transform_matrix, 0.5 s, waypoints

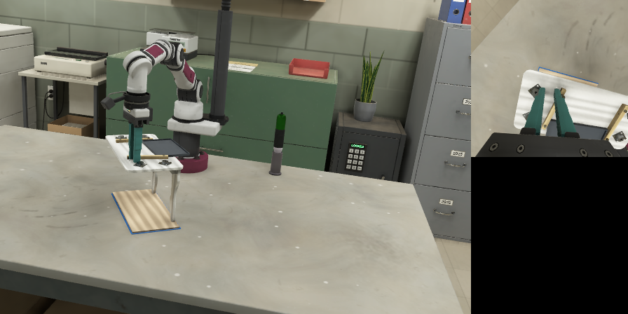R 537 3 207, -1 -1 -100, -71 -71 1, 18. Camera 1778 473 669, -94 -15 -32, -19 98 9
matrix: 0.706 -0.708 -0.006 0.537 -0.708 -0.706 -0.008 0.003 0.001 0.010 -1.000 0.207; gripper: 0.018

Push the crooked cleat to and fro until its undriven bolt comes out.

matrix: 0.717 -0.697 -0.009 0.539 -0.697 -0.717 -0.007 0.004 -0.001 0.011 -1.000 0.206; gripper: 0.028
